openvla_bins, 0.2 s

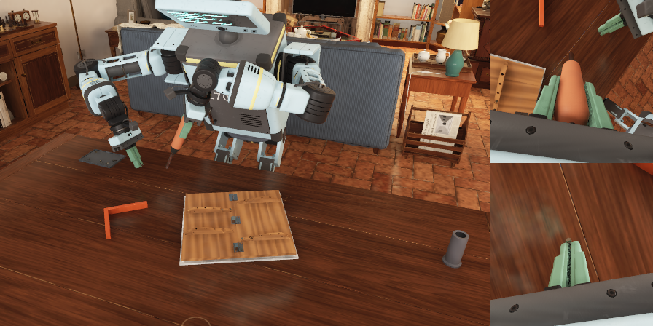R -373 3 1448, 36 90 26, -45 41 -79, 2. L -186 -101 1249, -40 66 63, -14 -73 67, 32. Base. Camera 784, 1 -87 -50

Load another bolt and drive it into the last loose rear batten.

154 136 110 122 141 114 1 118 129 137 127 135 143 1 128 128 128
